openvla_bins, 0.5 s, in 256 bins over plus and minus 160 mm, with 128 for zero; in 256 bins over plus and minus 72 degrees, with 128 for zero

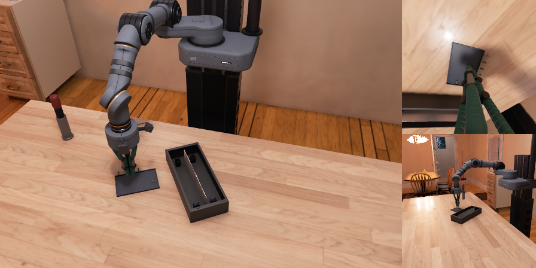R -245 128 1150, 0 77 64, -95 -20 24, 5. Base. Camera 886, -1 -77 -64

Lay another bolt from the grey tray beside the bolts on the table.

139 115 143 127 64 74 0 128 128 128
